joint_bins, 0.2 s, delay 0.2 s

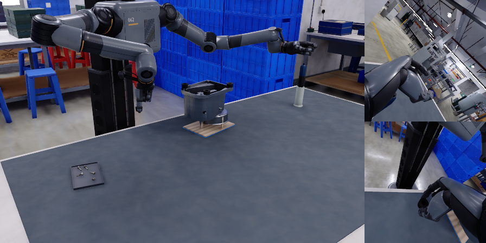R joints 41 89 -57 135 116 -72 -79, 311 -221 134, -9 -10 -99, -62 79 -3, 11, tips 17 28 123, 25 65 125, 6 45 63, -14 43 56. L joints 25 48 15 61 109 -38 20, 722 532 307, 66 -75 0, -75 -66 0, 27, tips 17 -17 124, 26 -76 125, 6 -44 74, -13 -40 67. Torso joints 666. Base. Camera 1235 -1138 613, -56 73 -39, 79 61 0

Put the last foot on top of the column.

145 107 131 124 129 125 159 0 128 128 128 128 127 127 128 128 128 128 128 128 128 128 128 128 128 128 128 72 128 128 128 128 128 128 128 128 128 128 128 128 128 128 128 128
